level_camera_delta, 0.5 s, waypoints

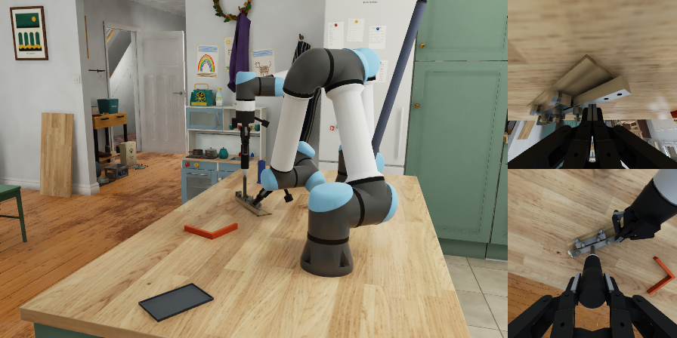R -34 276 1656, -1 100 0, 9 1 -100, 33. L 17 470 1569, -62 76 20, -32 0 -95, 0. Camera 522, 0 21 98, 100 -1 0

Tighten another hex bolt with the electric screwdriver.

R500506500499500500490 L500502500500500500500
